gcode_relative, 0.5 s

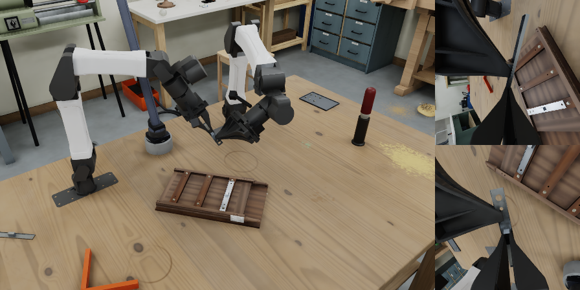R 258 54 185, 12 48 -87, -18 -85 -49, 7. L 290 65 178, -18 -82 -55, 13 53 -84, 2. Camera 1027 -464 782, -67 47 -58, 59 81 -2

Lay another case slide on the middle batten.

T1 G91 G1 X0.0 Y0.0 Z0.0 A0.0 B0.0 C0.0 S3.6
T2 G91 G1 X-0.3 Y-0.2 Z0.5 A-0.2 B0.1 C0.0 S16.4
